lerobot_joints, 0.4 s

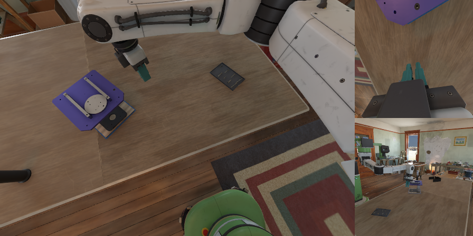R joints 20 82 -91 99 85 -99 -27, 832 178 145, -9 -14 -99, 96 26 -12, 12. Torso joints 386. Base. Head -20 68. Camera 495 176 521, 34 -13 -93, -34 -94 0
{"j1.pos": 20.5, "j2.pos": 81.9, "j3.pos": -91.1, "j4.pos": 99.2, "j5.pos": 85.0, "j6.pos": -99.2, "j7.pos": -26.5, "grip.pos": 13, "t1.pos": 385.9, "forward.pos": 0.0, "left.pos": 0.0, "turn_left.pos": 0.0, "pan.pos": -20.1, "tilt.pos": 68.5}

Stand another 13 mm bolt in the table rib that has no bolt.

{"j1.pos": 27.8, "j2.pos": 88.4, "j3.pos": -103.8, "j4.pos": 108.9, "j5.pos": 79.4, "j6.pos": -98.2, "j7.pos": -24.3, "grip.pos": 13, "t1.pos": 387.4, "forward.pos": 0.0, "left.pos": 0.0, "turn_left.pos": 0.0, "pan.pos": -20.2, "tilt.pos": 68.4}
